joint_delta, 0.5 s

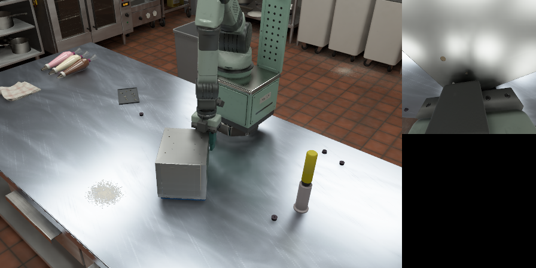R joints -22 42 -3 142 -23 -6 26, 281 72 80, 4 2 -100, 30 -96 -1, 39. Camera 1136 790 892, -62 -54 -57, -66 75 0

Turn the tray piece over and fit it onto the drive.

R473499478509508477498490
